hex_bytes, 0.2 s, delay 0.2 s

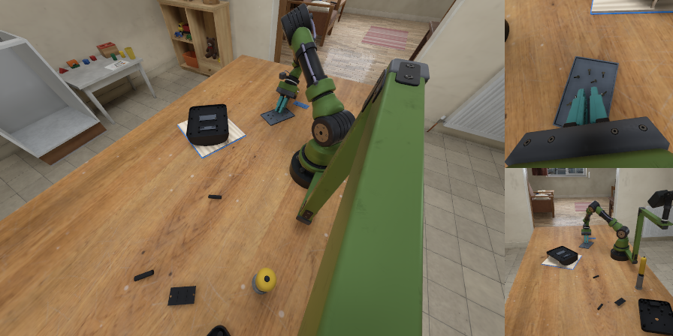R 134 511 729, -38 77 -51, -80 0 60, 11. Camera 537, 0 81 59, 100 0 0

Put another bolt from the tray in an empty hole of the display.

8268028027FF642806CC3
